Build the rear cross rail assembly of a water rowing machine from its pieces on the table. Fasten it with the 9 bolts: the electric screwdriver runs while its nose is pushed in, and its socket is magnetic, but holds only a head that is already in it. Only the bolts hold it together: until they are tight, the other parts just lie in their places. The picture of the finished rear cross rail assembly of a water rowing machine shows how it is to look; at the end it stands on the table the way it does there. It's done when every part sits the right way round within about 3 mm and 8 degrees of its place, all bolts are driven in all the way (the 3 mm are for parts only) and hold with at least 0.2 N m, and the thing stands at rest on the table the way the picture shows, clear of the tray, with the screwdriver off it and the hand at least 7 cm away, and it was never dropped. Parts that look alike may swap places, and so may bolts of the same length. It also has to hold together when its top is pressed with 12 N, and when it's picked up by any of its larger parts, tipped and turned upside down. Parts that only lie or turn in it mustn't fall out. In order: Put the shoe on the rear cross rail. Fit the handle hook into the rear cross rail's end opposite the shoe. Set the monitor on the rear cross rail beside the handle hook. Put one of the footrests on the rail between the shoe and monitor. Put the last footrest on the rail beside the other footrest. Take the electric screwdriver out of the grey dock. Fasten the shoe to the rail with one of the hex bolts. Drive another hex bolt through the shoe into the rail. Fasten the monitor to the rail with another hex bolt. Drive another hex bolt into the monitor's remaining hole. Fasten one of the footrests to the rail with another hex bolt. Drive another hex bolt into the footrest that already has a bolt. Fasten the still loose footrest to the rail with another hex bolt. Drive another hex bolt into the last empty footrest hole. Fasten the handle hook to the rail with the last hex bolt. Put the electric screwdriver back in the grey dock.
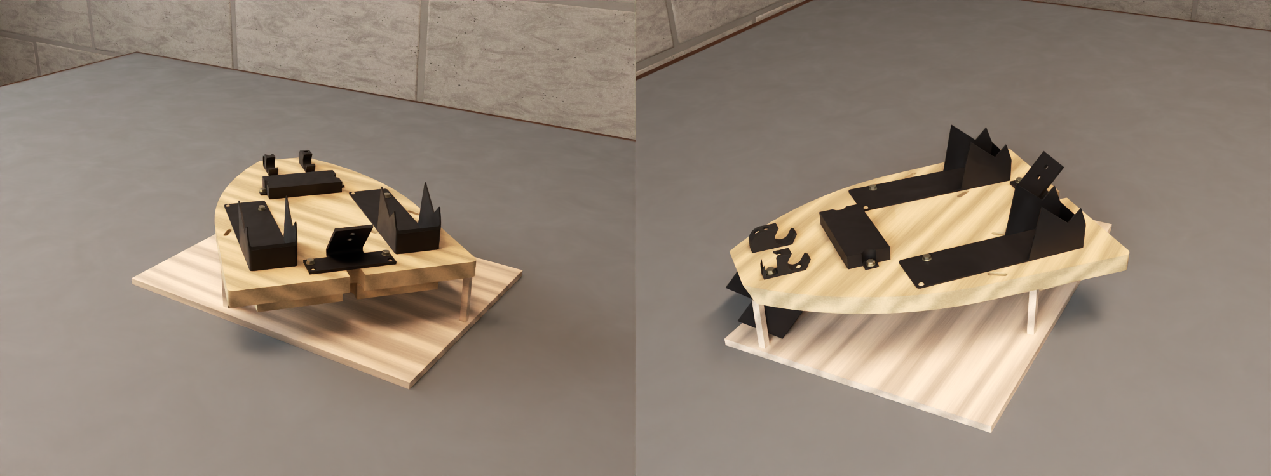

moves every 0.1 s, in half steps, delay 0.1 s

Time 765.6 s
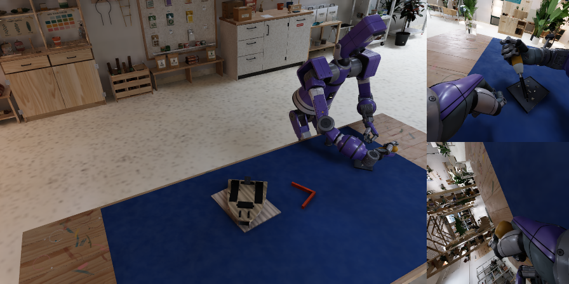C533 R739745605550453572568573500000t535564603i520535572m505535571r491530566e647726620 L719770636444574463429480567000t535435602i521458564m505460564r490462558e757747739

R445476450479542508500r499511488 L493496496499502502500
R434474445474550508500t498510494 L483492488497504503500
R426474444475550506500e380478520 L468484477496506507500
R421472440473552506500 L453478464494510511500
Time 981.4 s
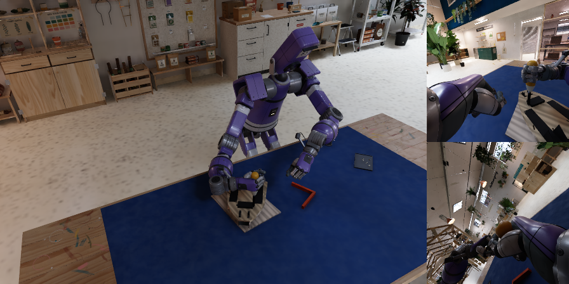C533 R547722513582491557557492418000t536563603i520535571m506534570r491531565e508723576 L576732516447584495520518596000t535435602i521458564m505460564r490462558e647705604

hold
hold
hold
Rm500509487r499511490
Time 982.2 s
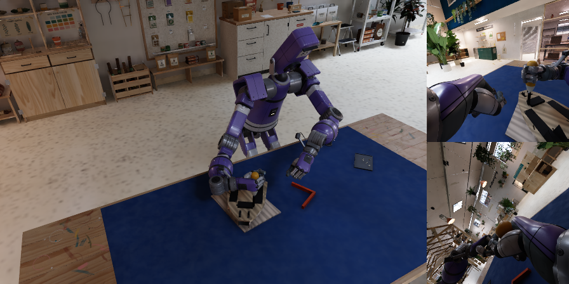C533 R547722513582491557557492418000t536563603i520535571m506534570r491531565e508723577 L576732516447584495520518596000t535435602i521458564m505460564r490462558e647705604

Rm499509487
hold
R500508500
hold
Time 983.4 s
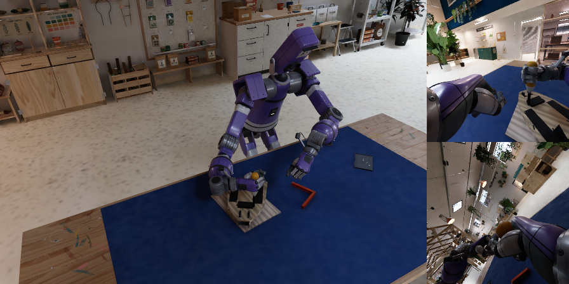C533 R547722513582491557557492418000t536563603i520535571m505534570r491531565e509723576 L576732516447584495520518596000t535435602i521458564m505460564r490462558e647705604

hold
hold
hold
Re520508496
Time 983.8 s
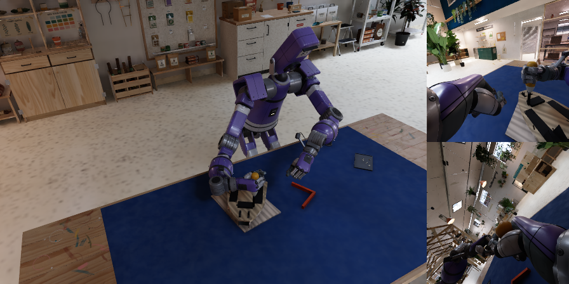C533 R547722513582491557557492418000t536563603i520535571m505534570r491531565e509723576 L576732516447584495520518596000t535435602i521458564m505460564r490462558e647705604

hold
Ri501509486
R500508500
Rm500509488
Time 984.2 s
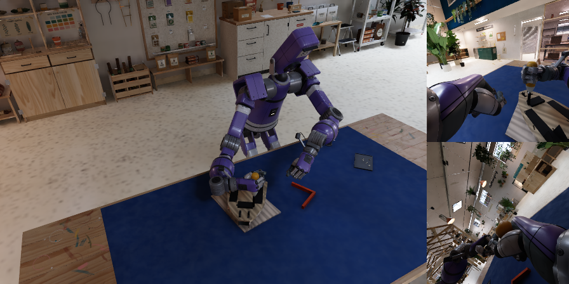C533 R547723513581491558557492418000t536563603i520535571m505534570r491530564e511724576 L576732516447584495520518596000t535435602i521458564m505460564r490462558e647705604

hold
hold
Rr499511491
hold
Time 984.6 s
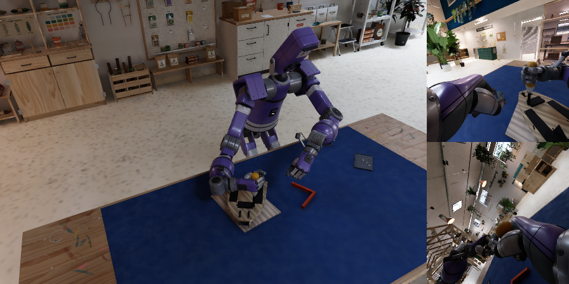C533 R547723513582492557557492418000t536563603i519535571m505534570r491531565e511724576 L576732516447584495520518596000t535435602i521458564m505460564r490462558e647705604

hold
R498506499
R498500499
R500494500
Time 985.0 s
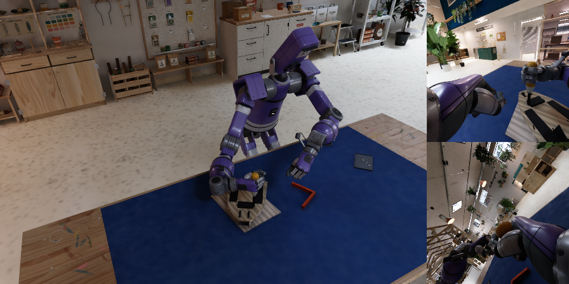C533 R547723513582492557557492418000t536563603i519535571m505534570r491531565e511724576 L576732516447584495520518596000t535435602i521458564m505460564r490462558e647705604

R500494500
hold
R500506500
R499512502
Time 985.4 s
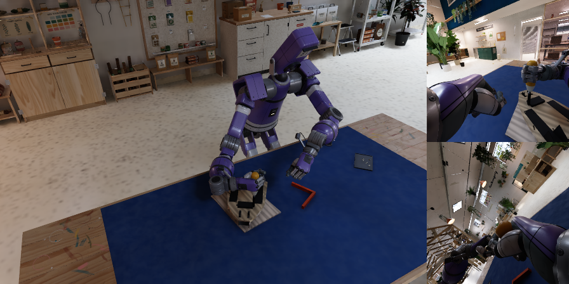C533 R547722513581491557557492418000t536563603i519535571m505534570r491531565e511724576 L576732516447584495520518596000t535435602i521458564m505460564r490462558e647705604

R499512502
R500510500m501509488
hold
R498506499
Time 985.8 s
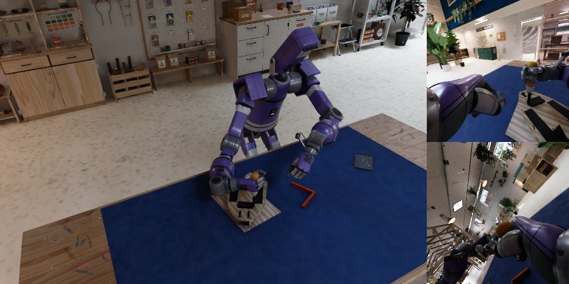C533 R547723513581492558557492419000t536563603i519535571m506534570r491531565e511723575 L576732516447584495520518596000t535435602i521458564m505460564r490462558e647705604

R498500499
R498494499
R500494500i502508486m500509487
hold
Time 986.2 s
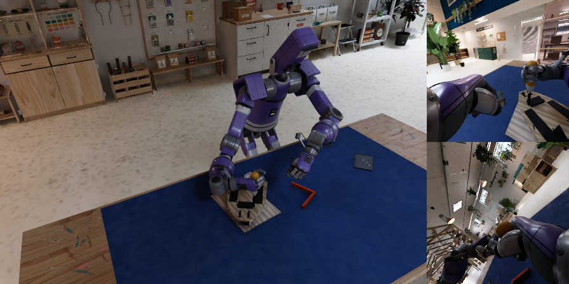C533 R547722513581491557557492418000t536563603i520535571m506535570r491531565e511724576 L576732516447584495520518596000t535435602i521458564m505460564r490462558e647705604

R500506500
R500512500
Rm500509487
R500510500
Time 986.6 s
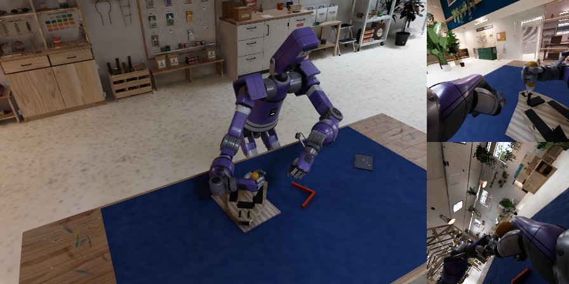C533 R547722513581491557557492418000t536563603i520535571m506534570r491531565e511724576 L576732516447584495520518596000t535435602i521458564m505460564r490462558e647705604

hold
R498506499
R500500500m499509488
R501494498
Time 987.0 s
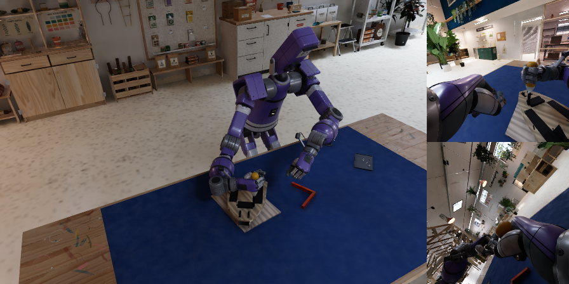C533 R547723513581492558557492418000t536563603i520535571m506534570r491531565e511723576 L576732516447584495520518596000t535435602i521458564m505460564r490462558e647705604

hold
hold
R500506500
R500512500
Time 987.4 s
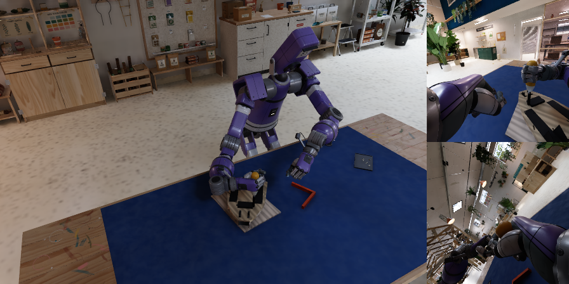C533 R547722513581491557557492418000t536563603i520535571m505534570r491531565e511724576 L576732516447584495520518596000t535435602i521458564m505460564r490462558e647705604

R500512500
R500510500
Rm500509488
R498506499
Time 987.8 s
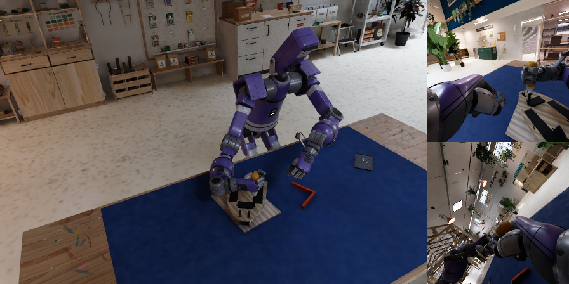C533 R547723513581492558557492418000t536563603i520535571m505534570r491531565e511723575 L576732516447584495520518596000t535435602i521458564m505460564r490462558e647705604

R500500500
R500494500
R500494500i501508486
hold
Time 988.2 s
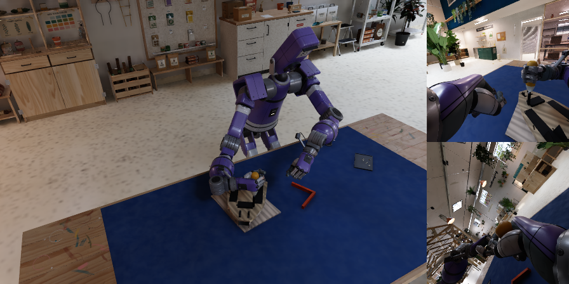C533 R547722513581492557557492418000t536563603i520535571m505534570r491531565e511724576 L576732516447584495520518596000t535435602i521458564m505460564r490462558e647705604

R500506500
R500512500
R500514500
Rr498511491
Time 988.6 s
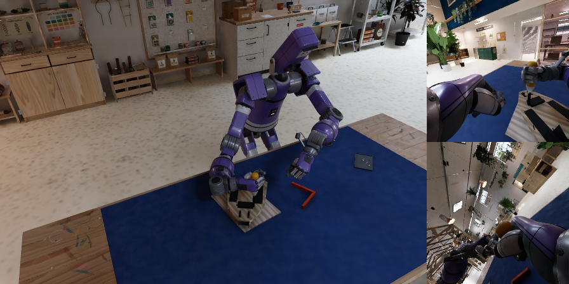C533 R547723513581491557557492418000t536563603i520535571m505534570r491531565e511724576 L576732516447584495520518596000t535435602i521458564m505460564r490462558e647705604

hold
Rm500509487
hold
Rr499511491
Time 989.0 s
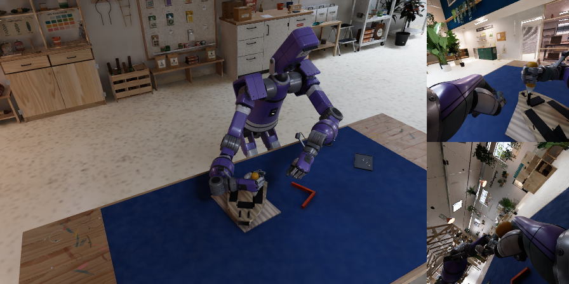C533 R547723513581492558557492418000t536563603i520535571m505534570r491531565e511724576 L576732516447584495520518596000t535435602i521458564m505460564r490462558e647705604

hold
hold
hold
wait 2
R503506499503500499500
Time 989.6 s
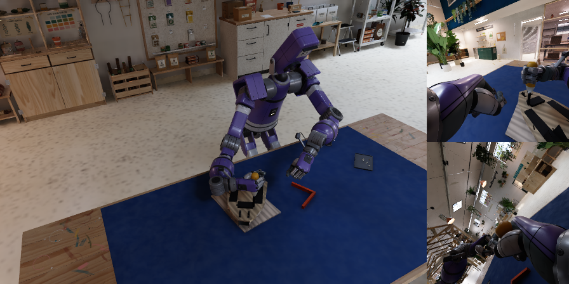C533 R547723513582492557557492418000t536563603i520535571m505534570r491531565e511724576 L576732516447584495520518596000t535435602i521458564m505460564r490462558e647705604

R507506498501500503500
R513506498503500505500
R515504499504500508500
R517504499503500509500
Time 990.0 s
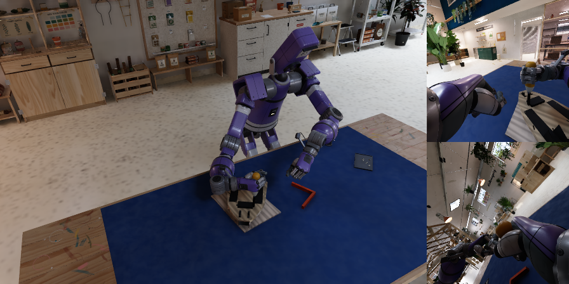C533 R549723513582494557557495418000t536563603i520535571m505534570r491531565e511724576 L576732516447584495520518596000t535435602i521458564m505460564r490462558e647705604

R518504497503500509500
R516504497504500508500r499511490
R511502497503500505500
R504500499
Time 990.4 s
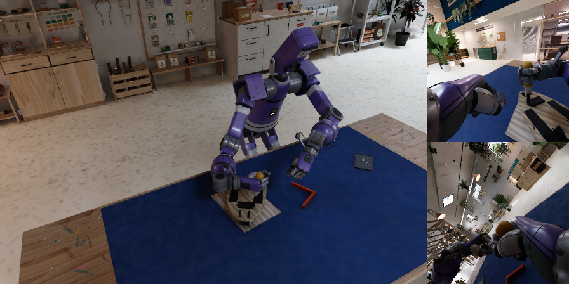C533 R552723512582500557557501418000t536563603i520535571m505534570r491531565e510725577 L576732516447584495520518596000t535435602i521458564m505460564r490462558e647705604

R499496502501500496500
R493492502500500494500
R491490503499500491500m501509487
R488488504497500489500
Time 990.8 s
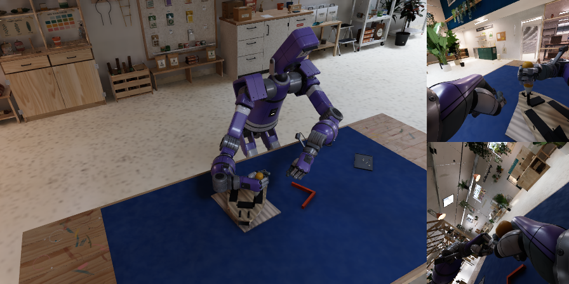C533 R551723512582498557557500418000t536563603i519535571m505534570r491531565e510725577 L576732516447584495520518596000t535435602i521458564m505460564r490462558e647705604

R484490503498500487500
R482492503498500487500
R487492502499500489500
R493494502
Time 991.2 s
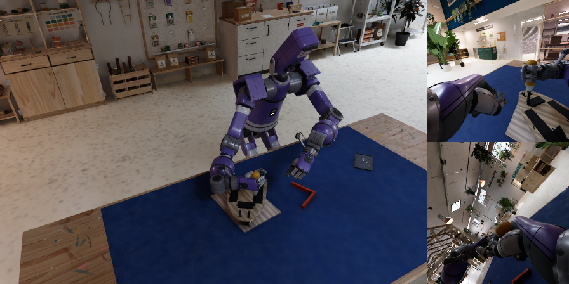C533 R548721513582491557557493418000t536563603i519535571m506534570r491531565e511725577 L576732516447584495520518596000t535435602i521458564m505460564r490462558e647705604

R496496501498500499500r500511491
R498498499m500509487
hold
hold
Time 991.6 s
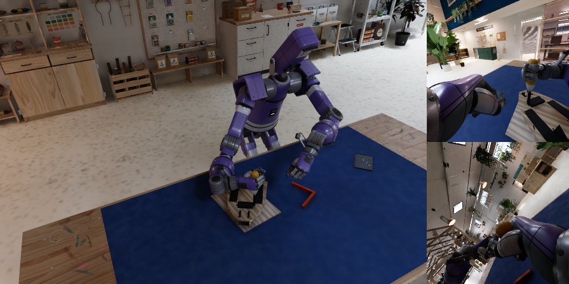C533 R547720513582490557556492418000t536563603i520535571m506534570r491531565e511725577 L576732516447584495520518596000t535435602i521458564m505460564r490462558e647705604

hold
Rr499511490
hold
hold
hold
hold
hold
hold
Ri502508486
hold
Rr498511490
hold
Rm499509487
hold
hold
hold
hold
Rm500509487r499511490
hold
hold
Rm501509487r500511490
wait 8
Rr499511491
hold
Rm500509487
hold
hold
hold
hold
Rr498511490
hold
Ri501509486
hold
R500496500m499508487 L502500501
R499482502r499511490 L513498506502500501500e516492501
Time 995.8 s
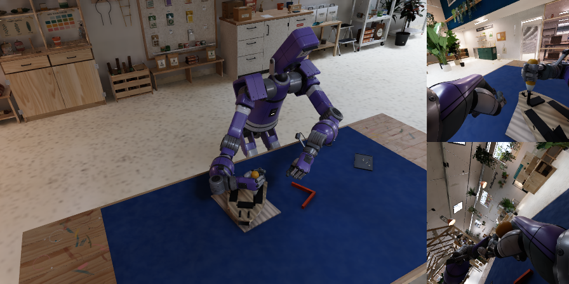C533 R547720513581490557557492418000t536563603i519535571m505534570r490531565e511725577 L576732516447584495520518596000t535435602i521458564m505460564r490462558e647705604

R497462501 L529496514504500501500e536486506
R502444501 L551500525506500502500
R508432501 L571510534510500503500
R532438512m500509487 L584516538512500502500
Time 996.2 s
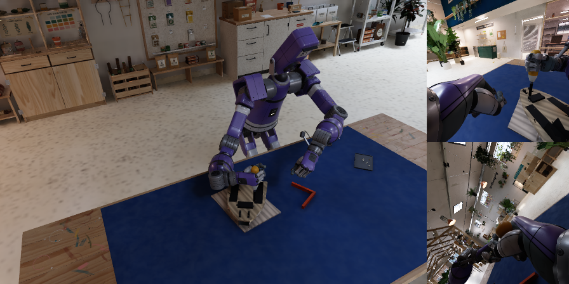C533 R547712513581490557557492418000t536563603i519535571m505534570r491531565e510724577 L584732519446584498520515597000t535435602i521458564m505460564r490462558e654704606

R559450526500502500500r500511490 L592516541512502502500e569506540
R582466538500504500500m501509487 L596518542514502502500
R593474545500506500500 L596518542514500502500e555516545
R598484549 L598522543514500502500
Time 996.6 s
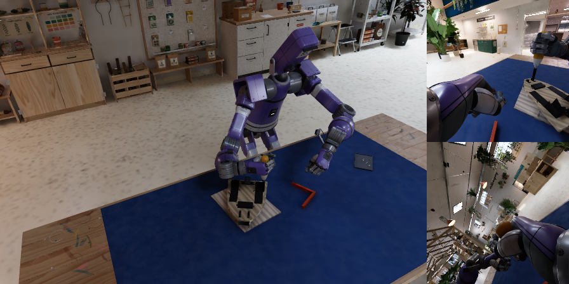C533 R560702519582490556555492417000t536563603i519535571m505534570r491531565e511730582 L603736528445583505520507598000t535435602i521458564m505460564r490462558e668706614

R595488550499504497500 L596522542511502504500
R597492551499504497500 L598522541513502504500
R599492551500506500500i502508486 L598520541514502502500
R600498549500506500500e541534535 L596520540512500502500
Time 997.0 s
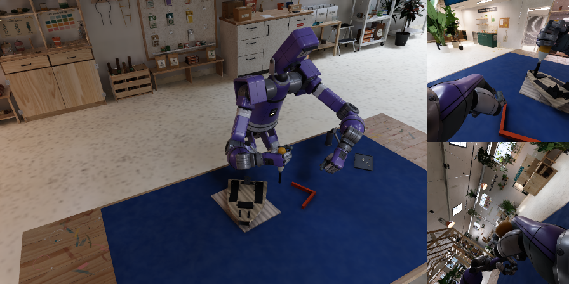C533 R581700529584489553553492415000t536563603i519535571m506534570r491531565e517739590 L623740537443581513520499598000t535435602i521458564m505460564r490462558e677709624

R598506547500506500500 L594522539512500502500
R602512548 L598524543514500502500e532494538
R600516548499504502500 L598522543514502502500
R601520546499506502500 L597520544514500502500
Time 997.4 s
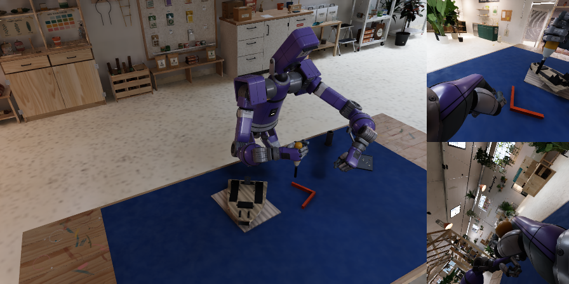C533 R602702539586489550550492414000t536563603i520535571m506534570r491531565e526746597 L643745546441579520520491597000t535435602i521458564m505460564r490462558e684710633

R595524544500506500500 L591520544512500502500
R595526544r499511491e529514526 L584520538510500501500
R594528546500504500500e513508519 L572522530510502501500
R594534548499506502500e508506515 L554518522508502501500
